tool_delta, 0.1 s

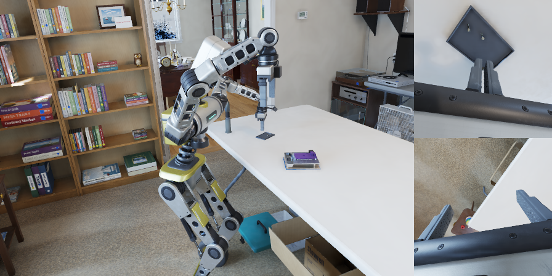R 193 303 1095, 0 100 1, 41 -1 91, 110. L 316 761 2014, 0 100 0, -31 0 -95, 6. Base. Camera 1580, -3 37 93, 100 8 0

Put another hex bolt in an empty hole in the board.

R500500500 L500500500500500500499 B500500500
